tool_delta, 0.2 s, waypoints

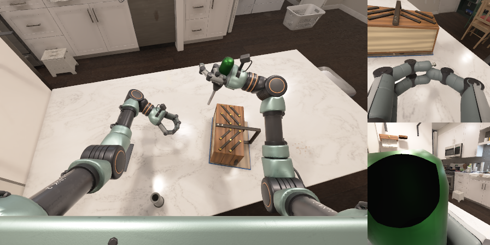R 56 333 441, -95 -14 29, 29 -1 96, 0, tips 0 6 137, 12 -31 60, -12 -31 62. L -26 631 382, 81 46 -37, -36 -10 -93, 0, tips 0 5 128, 12 -4 130, -12 -4 129. Base. Head 0 56. Camera 785, 0 83 56, 100 0 0

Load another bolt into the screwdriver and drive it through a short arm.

R500500500500499500500t500512494i499542461m501542458 L529479515505513474500t500497498i500503499m500502499 B500500500 E500500
